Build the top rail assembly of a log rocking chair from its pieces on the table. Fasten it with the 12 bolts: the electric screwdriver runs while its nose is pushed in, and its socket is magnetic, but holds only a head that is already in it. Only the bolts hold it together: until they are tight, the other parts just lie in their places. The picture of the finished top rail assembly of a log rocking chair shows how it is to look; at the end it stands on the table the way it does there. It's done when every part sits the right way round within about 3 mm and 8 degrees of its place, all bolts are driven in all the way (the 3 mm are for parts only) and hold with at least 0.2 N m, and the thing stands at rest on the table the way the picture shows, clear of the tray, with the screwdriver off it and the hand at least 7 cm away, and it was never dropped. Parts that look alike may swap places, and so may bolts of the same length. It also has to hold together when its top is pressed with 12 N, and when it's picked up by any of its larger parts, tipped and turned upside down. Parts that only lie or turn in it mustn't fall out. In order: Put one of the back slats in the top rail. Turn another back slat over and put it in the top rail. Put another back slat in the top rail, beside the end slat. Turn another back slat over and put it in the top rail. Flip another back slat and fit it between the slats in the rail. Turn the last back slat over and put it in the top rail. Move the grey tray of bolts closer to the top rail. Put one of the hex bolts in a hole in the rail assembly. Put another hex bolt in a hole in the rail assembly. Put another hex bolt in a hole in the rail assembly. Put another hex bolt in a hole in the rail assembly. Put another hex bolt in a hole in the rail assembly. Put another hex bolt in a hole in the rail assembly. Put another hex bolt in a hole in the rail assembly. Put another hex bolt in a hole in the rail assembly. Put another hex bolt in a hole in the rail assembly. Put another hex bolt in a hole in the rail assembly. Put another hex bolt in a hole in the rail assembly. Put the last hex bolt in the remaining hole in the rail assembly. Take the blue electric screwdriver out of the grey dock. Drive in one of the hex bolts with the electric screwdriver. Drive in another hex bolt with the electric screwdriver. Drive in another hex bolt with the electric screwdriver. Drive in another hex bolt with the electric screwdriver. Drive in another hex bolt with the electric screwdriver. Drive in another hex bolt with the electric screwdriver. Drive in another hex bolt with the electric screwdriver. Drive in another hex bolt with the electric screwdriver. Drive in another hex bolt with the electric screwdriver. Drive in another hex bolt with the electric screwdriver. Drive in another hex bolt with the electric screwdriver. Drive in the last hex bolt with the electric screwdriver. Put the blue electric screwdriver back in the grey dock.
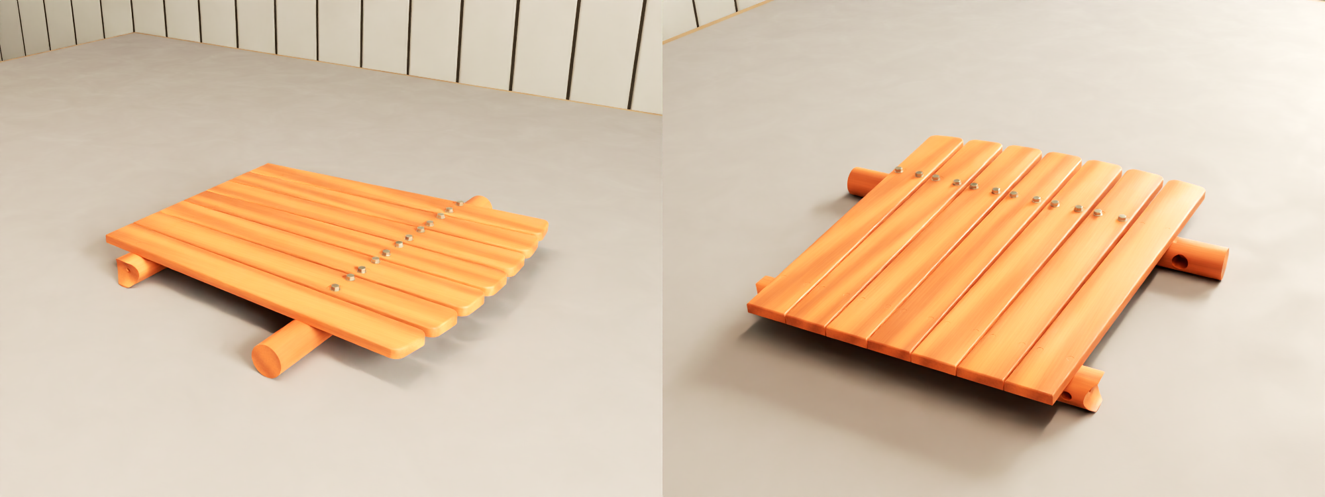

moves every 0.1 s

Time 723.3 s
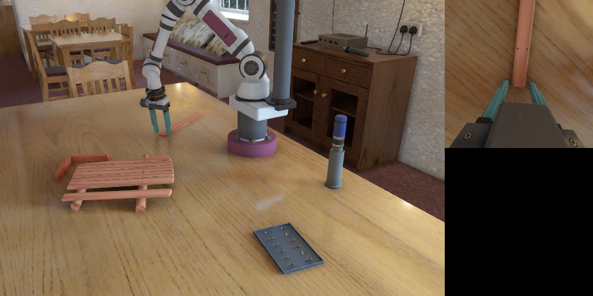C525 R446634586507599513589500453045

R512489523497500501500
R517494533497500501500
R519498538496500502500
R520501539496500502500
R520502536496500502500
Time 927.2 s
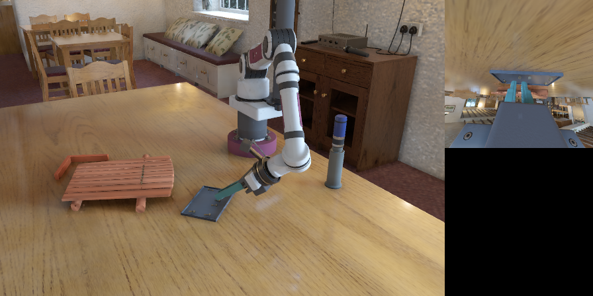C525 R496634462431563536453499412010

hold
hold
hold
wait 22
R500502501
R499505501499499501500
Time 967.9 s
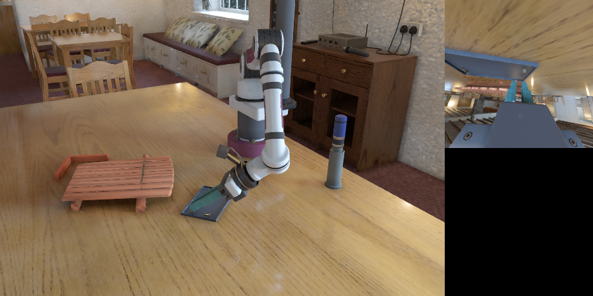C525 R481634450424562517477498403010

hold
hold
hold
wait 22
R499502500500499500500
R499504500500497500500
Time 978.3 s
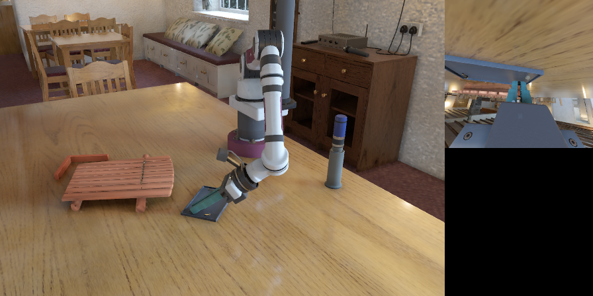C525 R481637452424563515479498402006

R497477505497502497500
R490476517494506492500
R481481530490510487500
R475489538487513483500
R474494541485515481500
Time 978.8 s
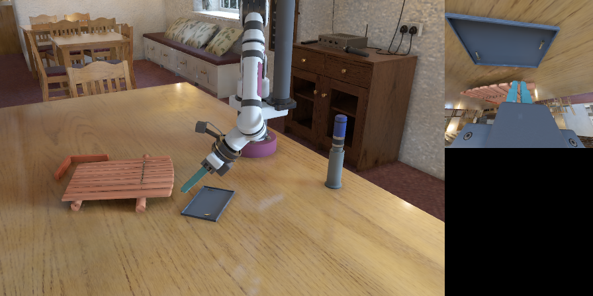C525 R473626463438578512467489406006

R475496541484516479500
R477496539484516478500
R479496534485515480500
R481496530486514482500
R483497526488512484500
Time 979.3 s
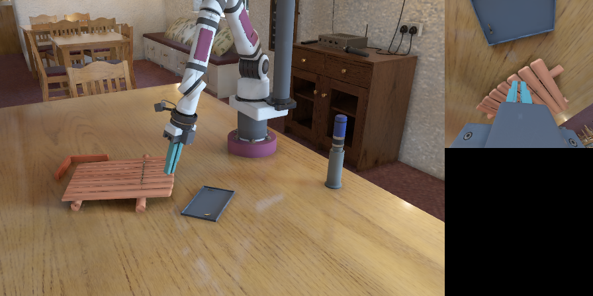C525 R459623483474597499437482424006

R484497523489511486500
R485496522490510487500
R484496522490510487500
R482496525488511485500
R480494529486512483500
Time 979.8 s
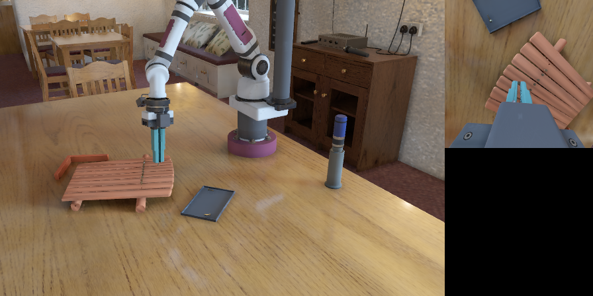C525 R449621497499598480419488442006

R478493532486512483500
R476495533487512484500
R477498530489510486500
R481502526492508489500
R487508518495505493500
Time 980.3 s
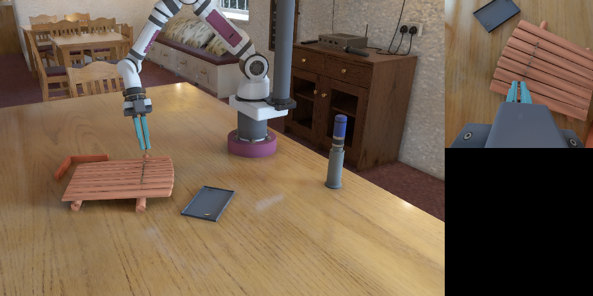C525 R436619514519588456408501461006

R493512510497503496500
R498514504
R500514501
R500509500
hold
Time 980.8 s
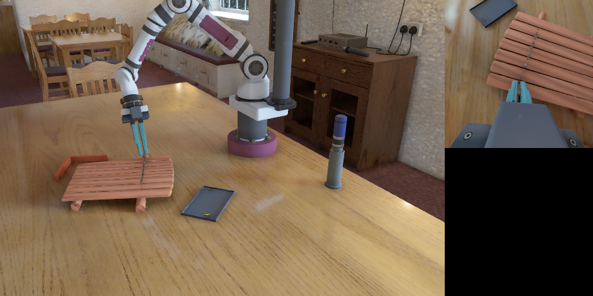C525 R434626517521586453407503464006

hold
hold
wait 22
R500501500
R500502499
R500503499
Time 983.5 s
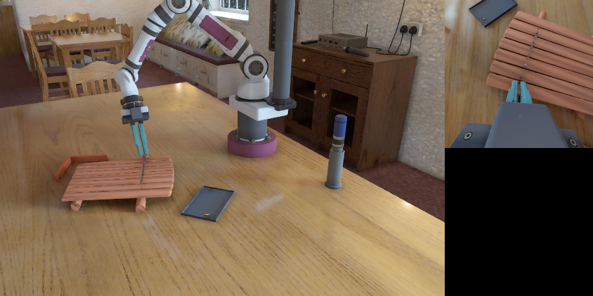C525 R434626517521586454407503464006

R500503500
R500503500
R500503500
R500503500
R500503500
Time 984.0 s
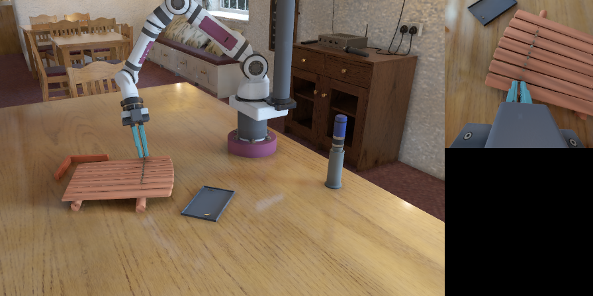C525 R434627517521586453407503464006

hold
hold
hold
hold
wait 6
R500501501
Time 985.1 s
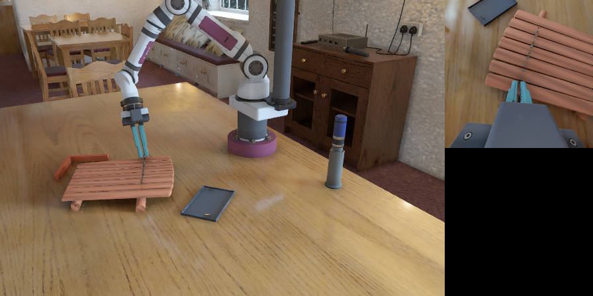C525 R434627517521586453407503464006

R500499501
R500498501
hold
R501501500
hold
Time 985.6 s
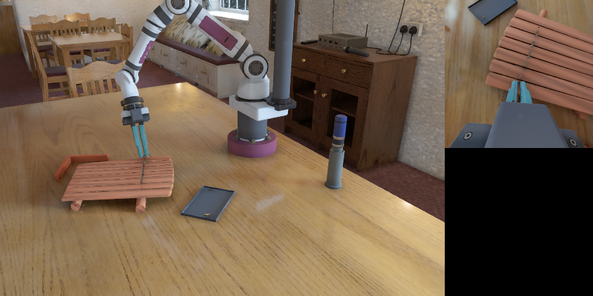C525 R434627517521586454407503464006

R500502500
hold
R500502500
hold
R500501500
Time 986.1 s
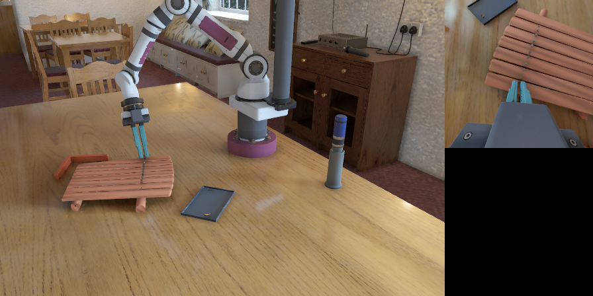C525 R434628517521586454407503464006

hold
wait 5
R500501500
R500502500
R500502500
hold
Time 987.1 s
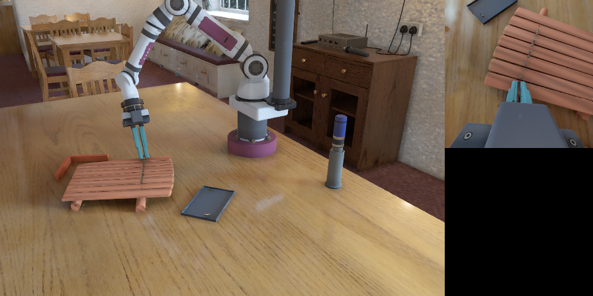C525 R434629517521586454407503464006

hold
R500500501500500500514
R500500501500500500506
R500500500
hold
hold
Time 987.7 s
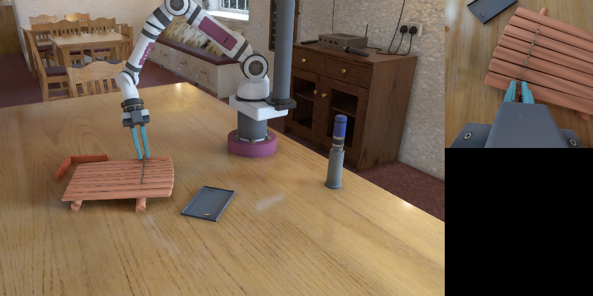C525 R434629517521586454407503464012

hold
hold
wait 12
R500498500
R500490500
R502483499501499501503
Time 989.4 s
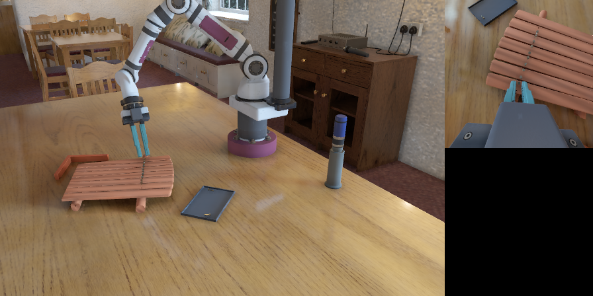C525 R434626517521586454407503464012

R507482492503497503500
R514485483505495507500
R521492474508491511500
R526498467511489514495
R527502465513488516500
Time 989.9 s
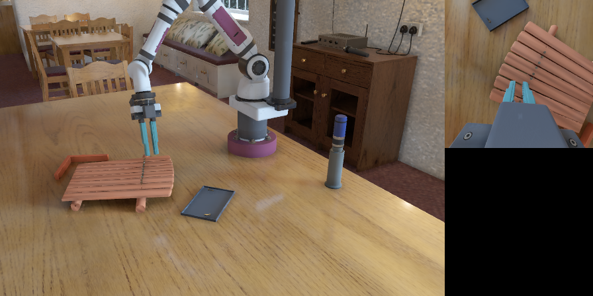C525 R445621504508595470413492451010

R526503467513487516500
R523504470512488515500
R520504473511489514500
R518503476509490513500
R517502479508490512500
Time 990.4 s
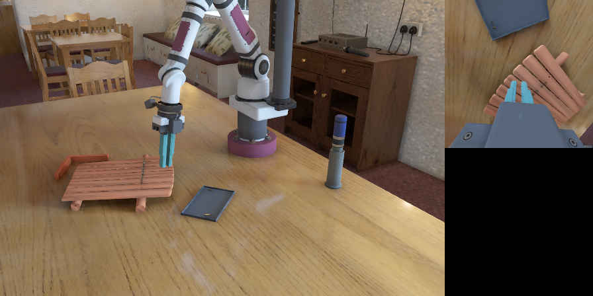C525 R458622488486598490430483431010

R517502478508491512500
R518503476510490513500
R520503473512488515500
R521502470513487518500
R524502465513486520500
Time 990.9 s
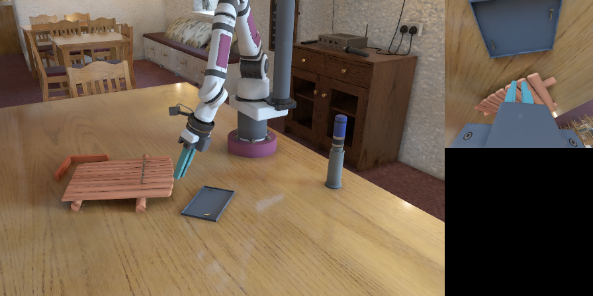C525 R470624473458591505451483414010

R527503462514485520500
R529504461514485519500
R529504461514486518500
R526505463512488516500
R523506467510490513500
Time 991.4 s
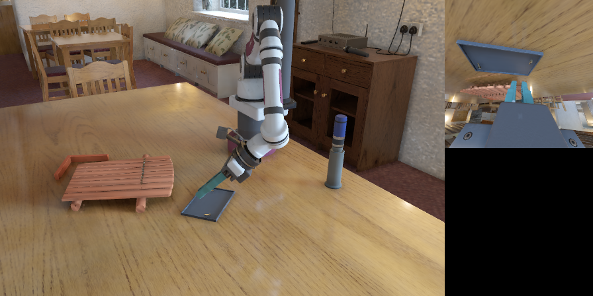C525 R486627452428569512478494403010

R517508475507492509500
R512511484504494505500
R505514492502497502500
R501515497
R500509500
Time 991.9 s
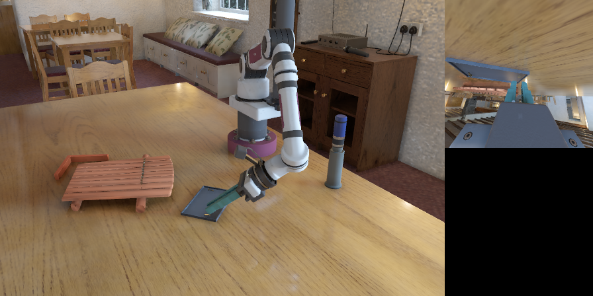C525 R491634446423563511485498401010

hold
hold
R499501500
hold
R500500500
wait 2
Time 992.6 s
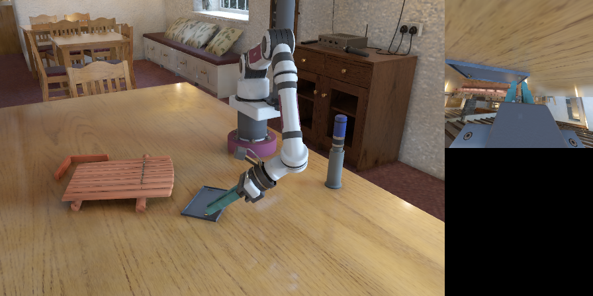C525 R491634446423563511485498401010

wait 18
R499501500500498500500
R499503500500495501500
R499504500500495501500
R499504500500497500500
R499502501
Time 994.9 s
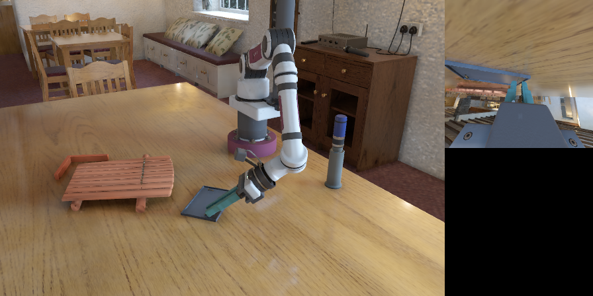C525 R491636447422562506491498400010

R500501503
R501500505
R501500504
hold
R500501500
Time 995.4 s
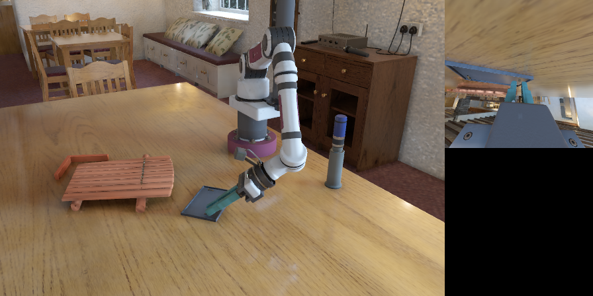C525 R491636448422563506491498400010

R500503499
R500503500
R500503500
hold
hold
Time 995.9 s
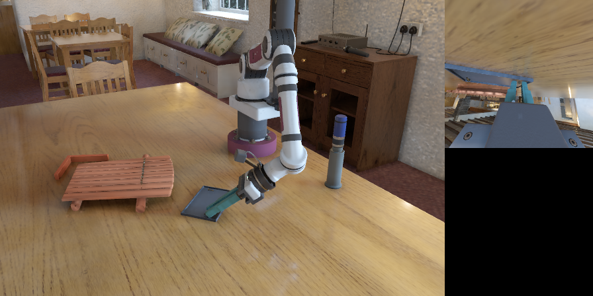C525 R491637448422562506491498400010

hold
hold
hold
hold
hold
hold
hold
hold
hold
hold
hold
hold
hold
hold
hold
hold
hold
hold
hold
hold
hold
hold
hold
hold
R500501500500500500490
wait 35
R500497500499500499500
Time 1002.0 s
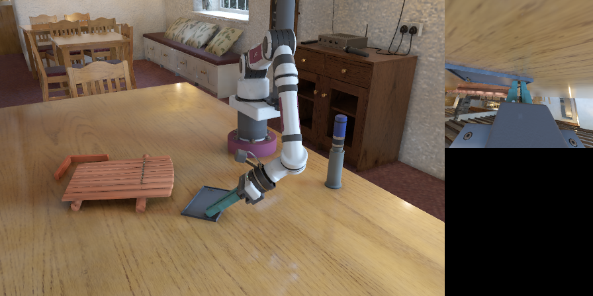C525 R491637448422562506491498400006

R499485501499501498500
R494477508498503496500
R485478521494506492500
R476484532491510488500
R472490539489513484500
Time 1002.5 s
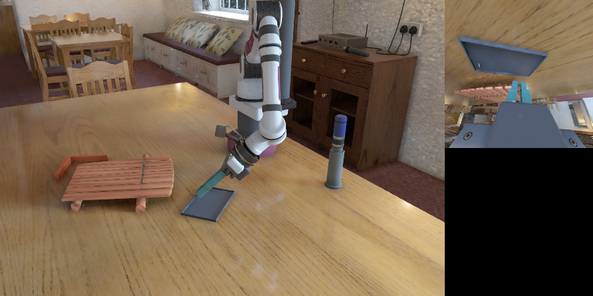C525 R483627458433574506480489403006

R471494542488515482500
R471496543487517480500
R473497541486517479500
R475498539486516480500
R477498535487515481500
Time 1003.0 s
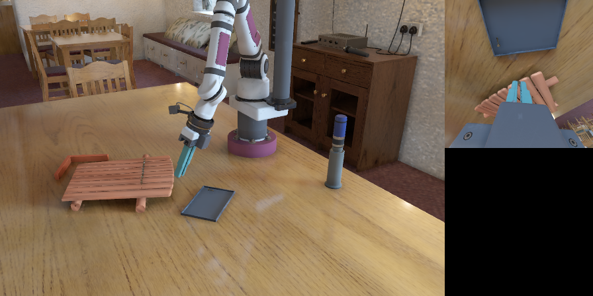C525 R467624480466594498448480417006

R479498530489513483500
R481497525491511486500
R483496521492510489500
R484496520493509489500
R484497521492509488500
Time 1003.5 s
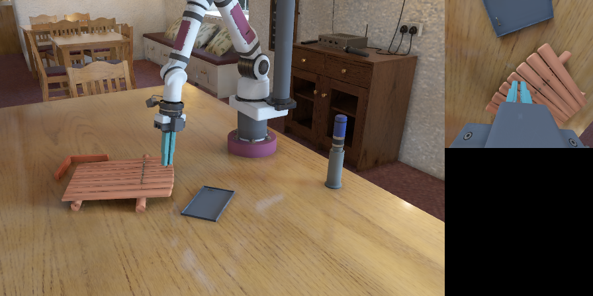C525 R456622493489598486428483433006

R482497524491510487500
R478497528489512485500
R475496532488513483500
R472495535488513483500
R472496535489512485500
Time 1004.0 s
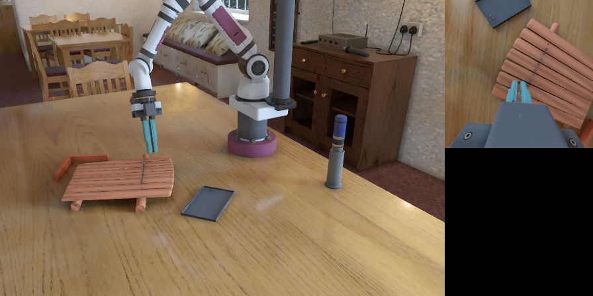C525 R442620511513592464411494454006

R475498532492510487500
R481502526494507490500
R488508517496505494500
R493512509498503497500
R497515503
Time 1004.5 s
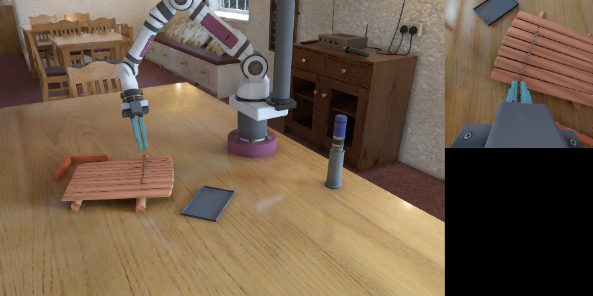C525 R433623522521586454407503464006

R500514501
R500508500
hold
hold
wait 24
R501501500
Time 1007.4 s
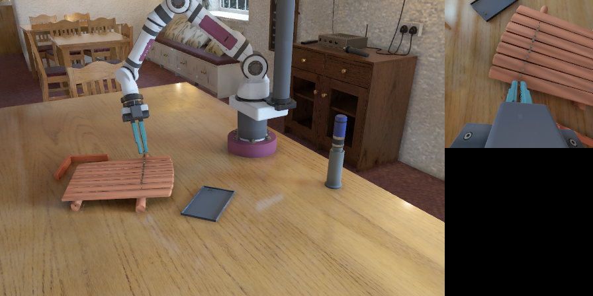C525 R433626522520587454407503464006

R501502499
R501503499
R500503500
R500503500
R500502500
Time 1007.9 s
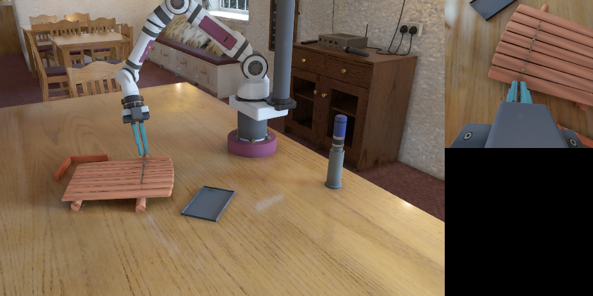C525 R434627521520586454407503464006

R500502500
R500502500
hold
hold
hold
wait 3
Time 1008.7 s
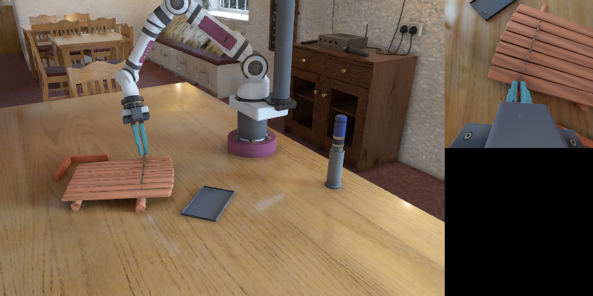C525 R434628521521586454407503464006

hold
hold
hold
R500501500
R500499501
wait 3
R500501500
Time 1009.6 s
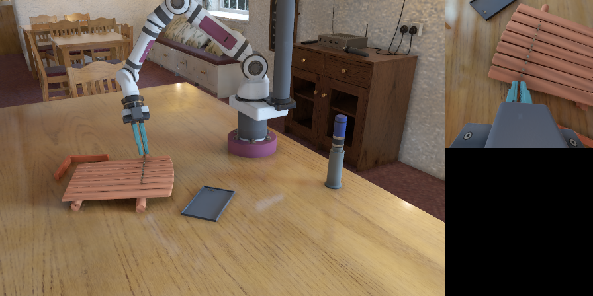C525 R434627522520587454407503464006

R500502500
hold
R500502500
hold
hold
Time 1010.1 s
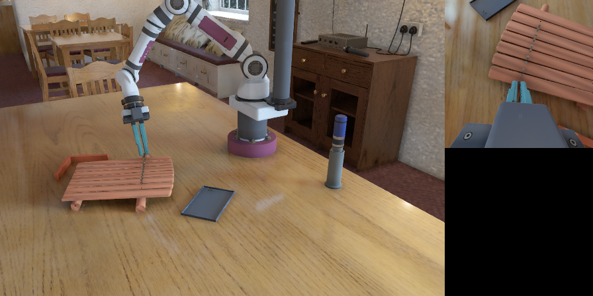C525 R434628522521586454407503464006

hold
hold
hold
hold
hold
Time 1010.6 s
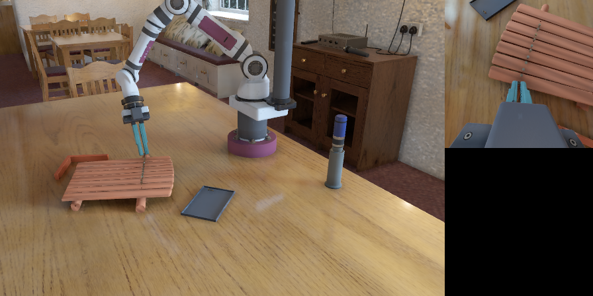C525 R434628522521586454407503464006

hold
R499500500
R499499500
hold
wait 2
R500501500
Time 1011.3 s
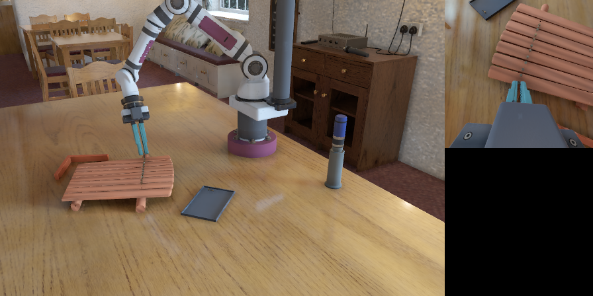C525 R433627522520587454407503464006

R500502500
R500502500
hold
hold
hold
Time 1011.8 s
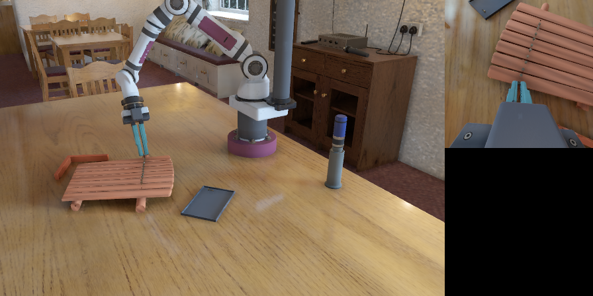C525 R433628522520587454407503464006

hold
hold
hold
hold
hold
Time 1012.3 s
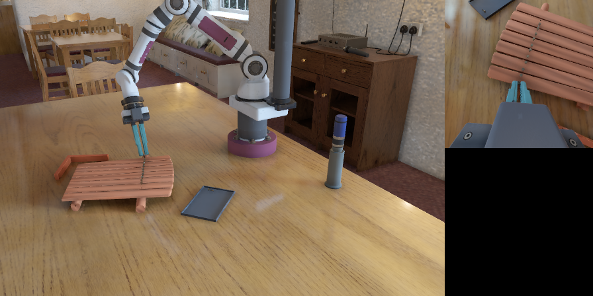C525 R433628522520587454407503464006

hold
R500501500
hold
R500502499
hold
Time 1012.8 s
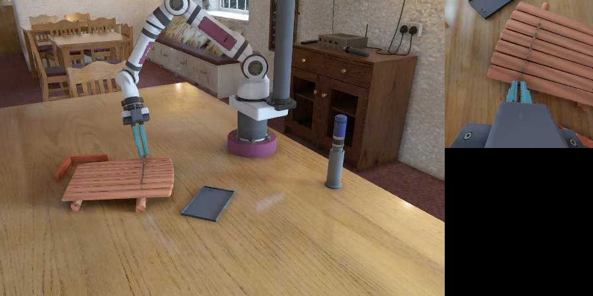C525 R434629521520587454407503464006

hold
R500500500500500500514
R500500500500500500506
hold
hold
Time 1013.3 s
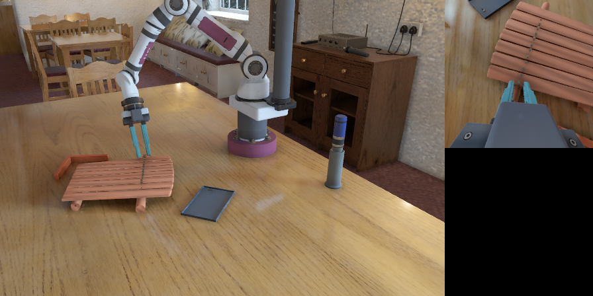C525 R433629521520587454407503464020

hold
hold
hold
hold
hold
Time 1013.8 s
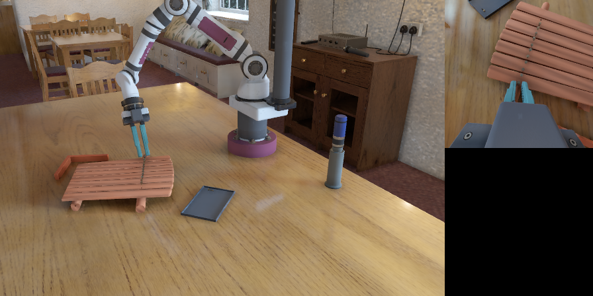C525 R433629521520587454407503464012

hold
hold
hold
hold
hold
hold
